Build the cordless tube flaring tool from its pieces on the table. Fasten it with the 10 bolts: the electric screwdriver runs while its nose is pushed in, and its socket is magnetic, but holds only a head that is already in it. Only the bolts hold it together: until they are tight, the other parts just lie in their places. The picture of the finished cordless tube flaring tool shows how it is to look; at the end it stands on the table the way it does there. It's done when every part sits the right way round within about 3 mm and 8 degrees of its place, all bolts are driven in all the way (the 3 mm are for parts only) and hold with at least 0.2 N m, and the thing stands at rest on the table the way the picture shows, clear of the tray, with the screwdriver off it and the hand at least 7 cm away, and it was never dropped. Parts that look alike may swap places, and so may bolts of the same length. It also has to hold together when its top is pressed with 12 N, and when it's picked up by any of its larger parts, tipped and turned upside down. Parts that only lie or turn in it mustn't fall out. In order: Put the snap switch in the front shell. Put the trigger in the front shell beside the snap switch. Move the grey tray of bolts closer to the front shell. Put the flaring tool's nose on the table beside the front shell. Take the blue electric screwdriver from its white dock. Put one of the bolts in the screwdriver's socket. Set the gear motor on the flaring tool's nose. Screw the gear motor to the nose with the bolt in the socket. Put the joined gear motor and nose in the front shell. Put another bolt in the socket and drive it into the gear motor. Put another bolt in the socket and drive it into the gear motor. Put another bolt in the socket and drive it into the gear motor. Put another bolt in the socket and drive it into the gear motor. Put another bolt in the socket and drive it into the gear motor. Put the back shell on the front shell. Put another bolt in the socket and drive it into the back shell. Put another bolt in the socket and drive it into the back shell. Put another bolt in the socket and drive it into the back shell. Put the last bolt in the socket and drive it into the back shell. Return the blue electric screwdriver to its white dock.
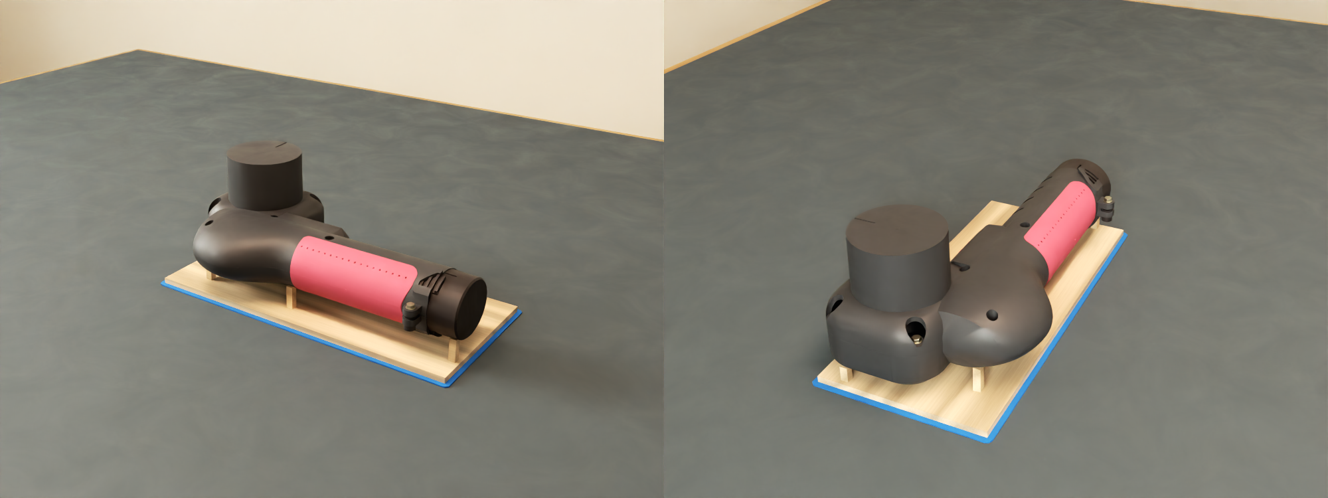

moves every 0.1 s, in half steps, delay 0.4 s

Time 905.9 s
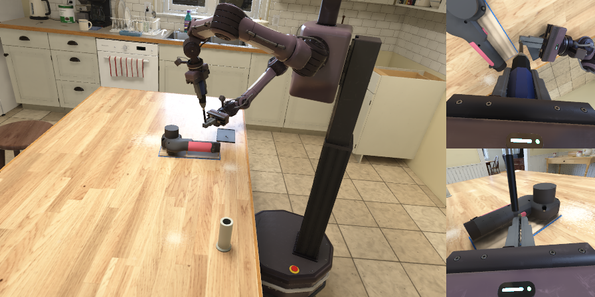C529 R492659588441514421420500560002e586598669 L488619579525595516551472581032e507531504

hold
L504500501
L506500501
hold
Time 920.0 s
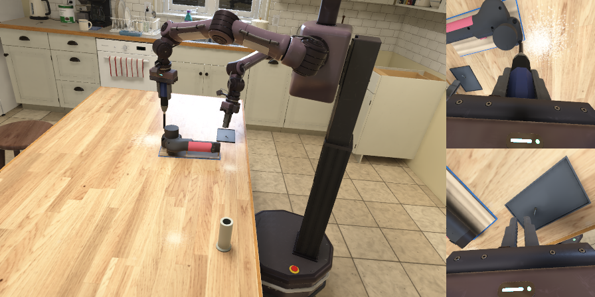C529 R519666603489598486561518577010e571578670 L446624577502599511404499529032e506537527

R504510499
hold
L506498499500500498500
hold
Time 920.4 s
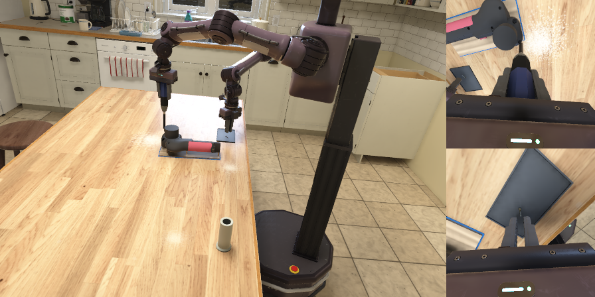C529 R523674605500600500578500563010e563580661 L446624577503599511404499530032e506537527

L504496499
hold
hold
hold
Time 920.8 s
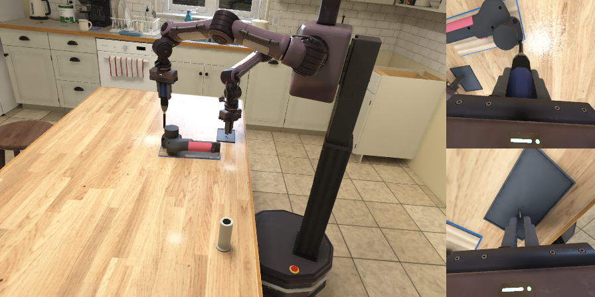C529 R523675605500600500578500562010e563579661 L447624578503599511404500530032e506538527

hold
hold
hold
hold
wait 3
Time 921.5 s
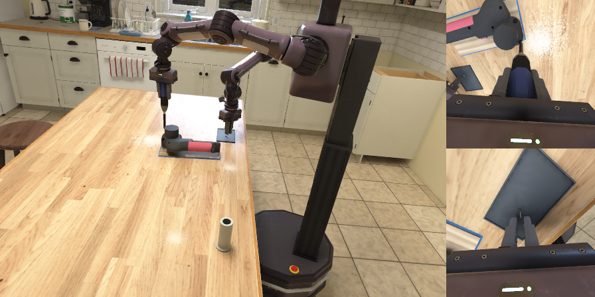C529 R523675605500600500578500562010e563579661 L446624578504599511404500530032e506538528

hold
hold
hold
hold
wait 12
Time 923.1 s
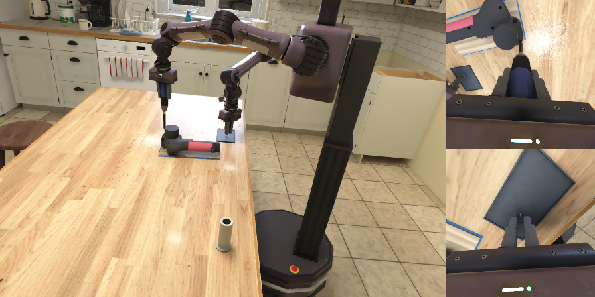C529 R523675605500600500578500562010e563579661 L446624578503599511404500530032e506538528

hold
hold
hold
hold
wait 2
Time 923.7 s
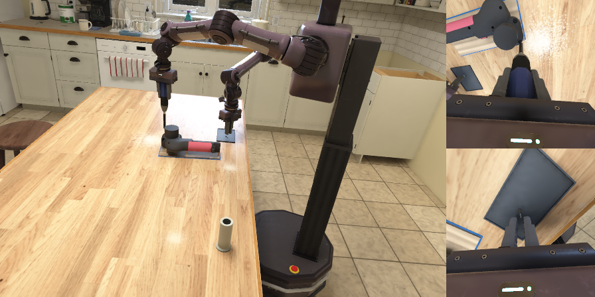C529 R523675605500600500578500562010e563579661 L446624578503599511404500530032e506538528

hold
hold
hold
hold
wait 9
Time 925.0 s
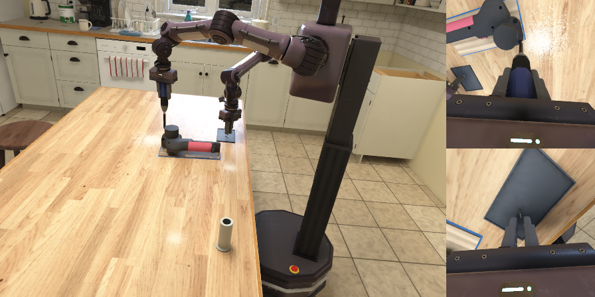C529 R523675605500600500578500562010e563579661 L446624578503599511404500530032e506538528

hold
hold
hold
hold
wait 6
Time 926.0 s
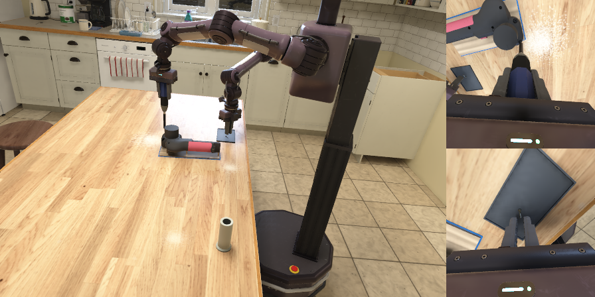C529 R523675605500600500578500562010e563579661 L446624578503599511404500530032e506538528

hold
hold
hold
hold
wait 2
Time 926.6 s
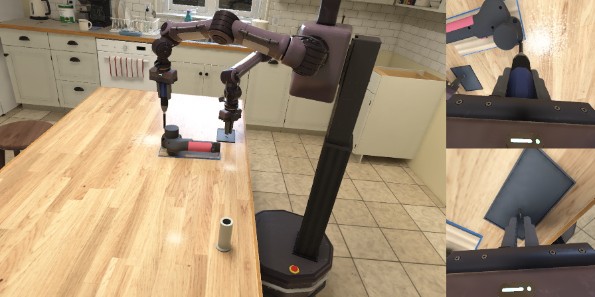C529 R523675605500600500578500562010e563579661 L446624578503599511404500530032e506538528

hold
hold
hold
hold
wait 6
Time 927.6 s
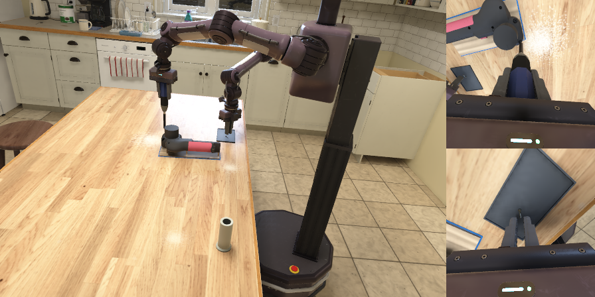C529 R523675605500600500578500562010e563579661 L446624578503599511404500530032e506538528

hold
hold
hold
hold
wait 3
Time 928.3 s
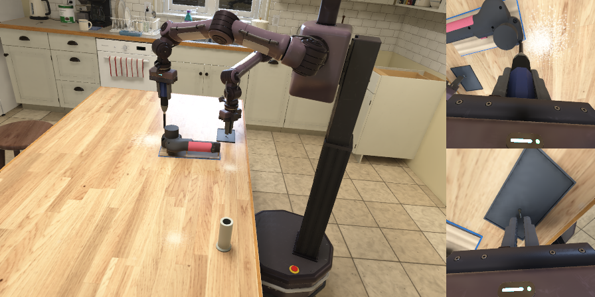C529 R523675605500600500578500562010e563579661 L446624578504599511404500530032e506538528

hold
hold
hold
hold
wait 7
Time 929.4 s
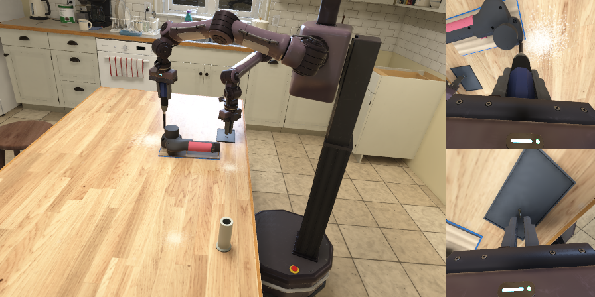C529 R523675605500600500578500562010e563579661 L446624578503599511404500530032e506538528

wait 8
R502504500 L506504499
R502514500498502500500 L508514497
R502522498 L508520497
R502522500500502500500 L508516497
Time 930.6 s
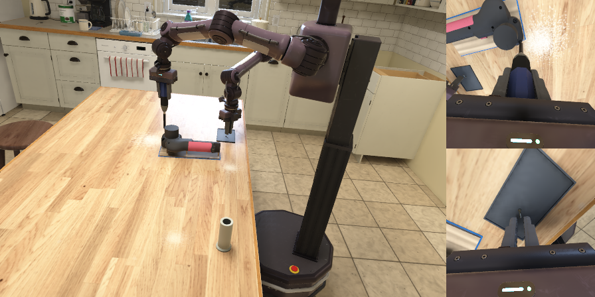C529 R523675605500600500578500562010e563579661 L446624578503599511404500530032e506538528

R502518500 L506508499
R504514499 L504502497
R504508499
R502502500500500500490 L506496497500500502500
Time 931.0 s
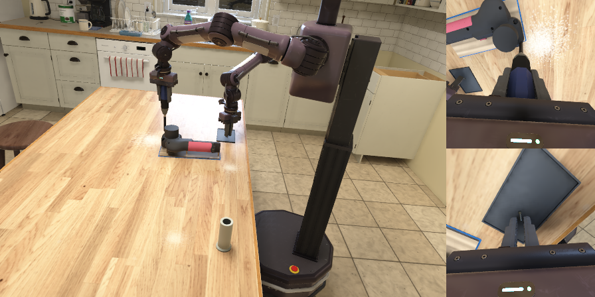C529 R523679605500600499579500562010e563581660 L447628577504599511404500530032e506539527

R502502500 L508496497
L508496499
L506498501
L505498503
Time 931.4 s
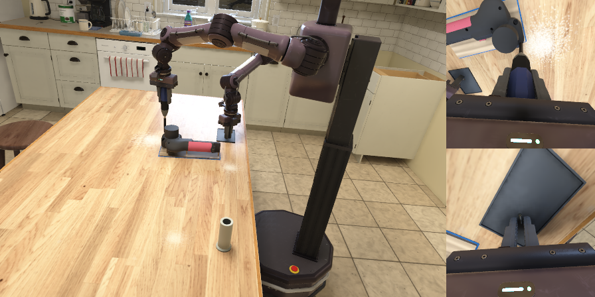C529 R523681604500600500579500561011e563583659 L447629577503599511404500530032e505540527

L503496504
L500496502
L500496498
L501496494
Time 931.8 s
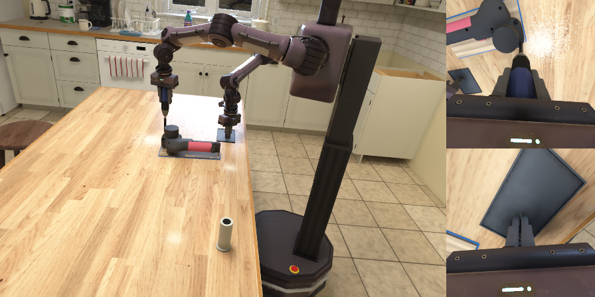C529 R523681604500600500579500561002e563583659 L447629577503599511404499530032e505540526

L505496495
L508496497
L508496499
L506496501
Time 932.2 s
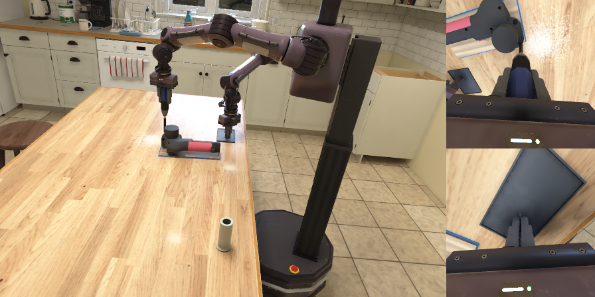C529 R523681604500600500579500561002e563583659 L447629577503599511404500530032e506541527

L505496503
L503496504
L500496502
L500496498
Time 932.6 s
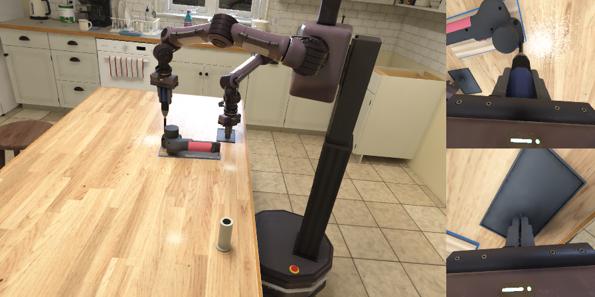C529 R523681604500600500579500561002e563583659 L447629577503599511404499530032e505540526

L501498496
L505498495
hold
L504498499
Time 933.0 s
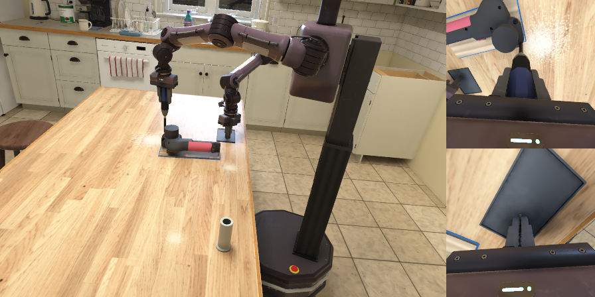C529 R523681604500600500579500561002e563583659 L447629578503599511404500530032e506540527

hold
L504498501
hold
hold
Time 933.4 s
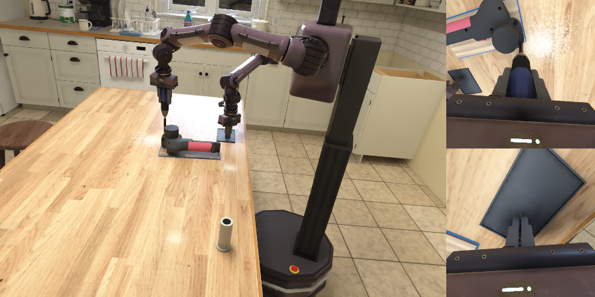C529 R523681604500600500579500561002e563583659 L447630577503599511404500530032e505541526

hold
hold
hold
hold
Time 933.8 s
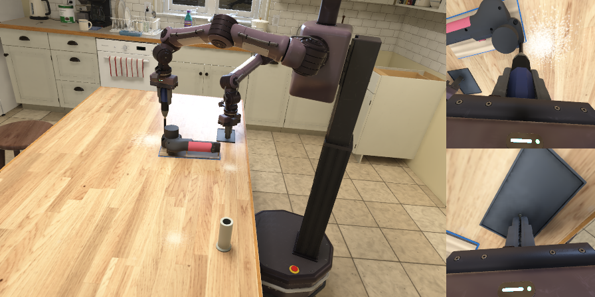C529 R523681604500600500579500561002e563583659 L447630577503599511404500530032e505541527

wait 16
L504498499
L504504499
L504508499
L504508499
L504510499
L504514499
L504514499
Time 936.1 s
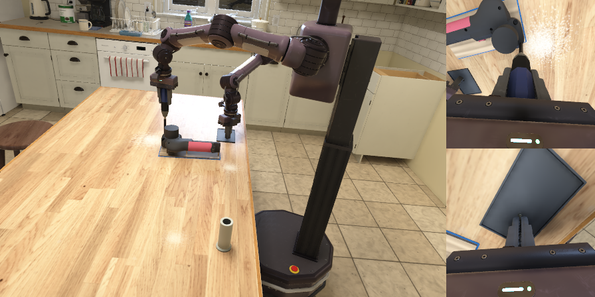C529 R523681604500600500579500561002e563583659 L447631577503599511404500530032e505541527

L502514500
L502516498
L504518497
L504518497
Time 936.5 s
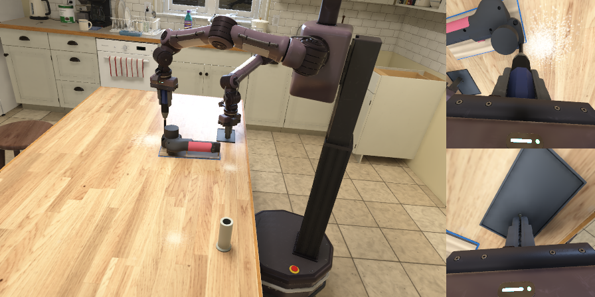C529 R523681604500600500579500561002e563583659 L447632577503599511404500529032e505542527

hold
L506518497
L506520497
hold
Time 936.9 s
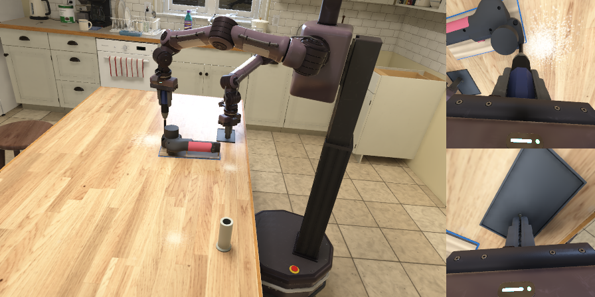C529 R523681604500600499579500561002e563583659 L447633577503599511404500529032e505543528

hold
L504520497
hold
hold
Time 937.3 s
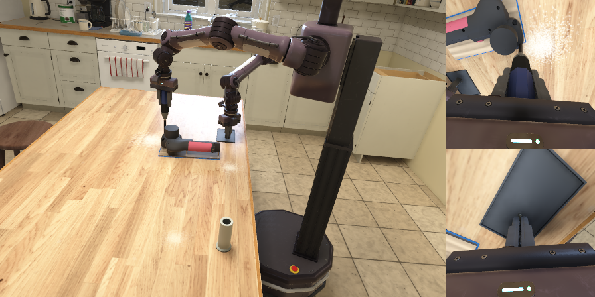C529 R523681604500600499579500561002e563583659 L447633577503599511404499529033e505543528

L506520497
hold
L506520497
hold
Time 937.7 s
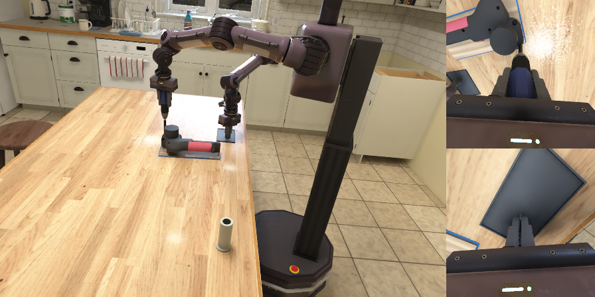C529 R523681604500600499579500561002e563583659 L447633577503599511404499529033e505543528

hold
L506522497
hold
L506520497
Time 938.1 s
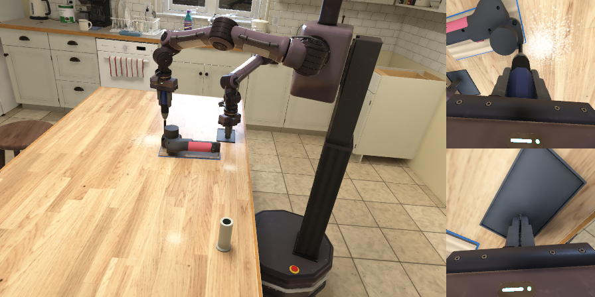C529 R523681604500600499579500561002e563583659 L447633577503599511404499529033e505543528

hold
L504520497
hold
hold
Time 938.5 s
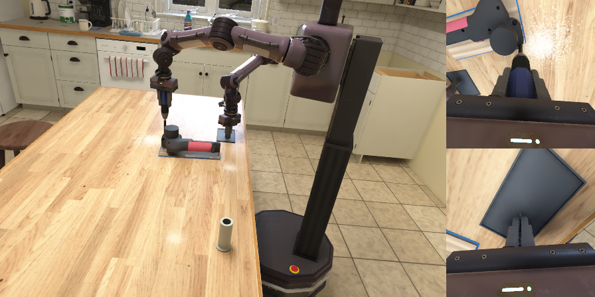C529 R523681604500600499579500561002e563583659 L447633577503599511404499529033e505543528

L506520497
hold
hold
hold
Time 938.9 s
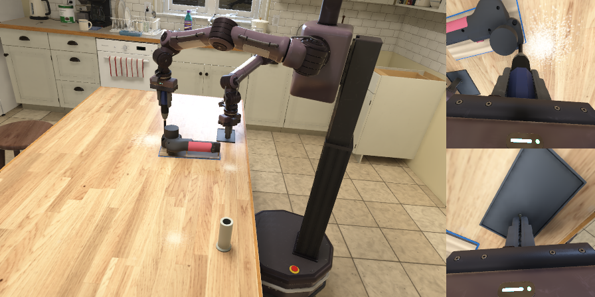C529 R523681604500600499579500561002e563583659 L447633577503599511404499529033e505544528

L506520497
hold
hold
L504520497
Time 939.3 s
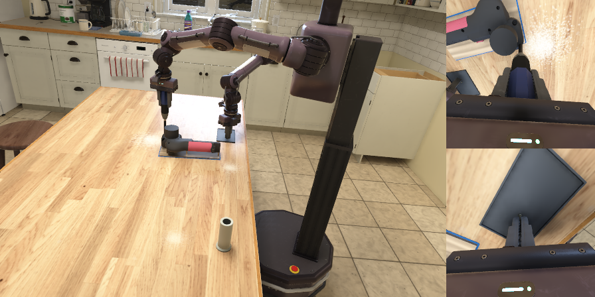C529 R523681604500600500579500561002e563583659 L447634577503599511404499529033e505544528

hold
hold
L506520497
hold
